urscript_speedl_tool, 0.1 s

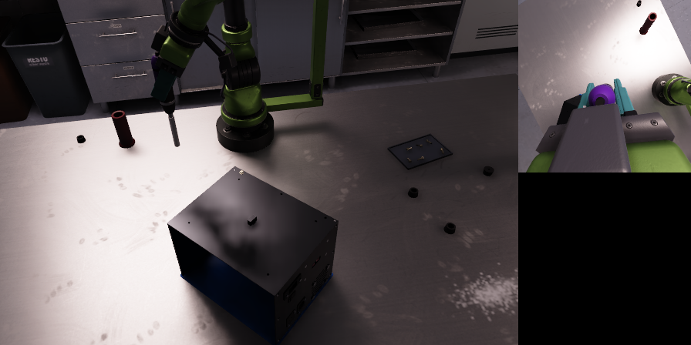R -205 462 737, -49 87 9, 16 -1 99, 34. Camera 1587, -3 69 72, 100 4 0

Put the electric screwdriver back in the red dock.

speedl(in_tool([0.194, 0.047, 0.107, -0.24, -0.02, 0.41]), a=5)
rq_move(188)
